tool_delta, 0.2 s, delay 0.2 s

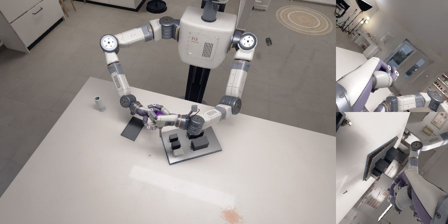R -57 899 493, 26 14 -95, 96 8 28, 0, tips 17 40 106, 19 53 107, 6 44 67, -10 41 59, -21 40 54. L -69 690 501, -68 -2 73, 71 19 67, 0, tips 36 -66 101, 20 -36 71, 6 -34 71, -9 -29 69, -21 -28 68. Base. Camera 1784, 2 83 56, 100 -2 0

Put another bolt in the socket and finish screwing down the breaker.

R500501503497500499500t500502499i501497498m500500500r500500499l500500500 L501500500500499500500t497497499i502493484m500492484r499487481l499487478 B500500500
